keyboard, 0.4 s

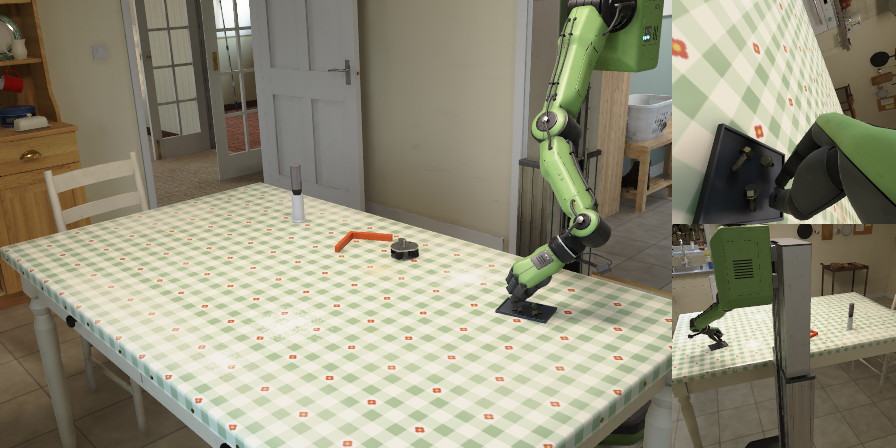R 377 661 1392, -23 84 49, -91 0 -42, 0, tips 15 36 125, 16 56 126, 6 44 67, -10 42 60. Base. Camera 686, -2 32 95, 100 5 0

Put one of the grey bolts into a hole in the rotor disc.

> f6 k1 thumb 0 -4 2 index 0 5 2
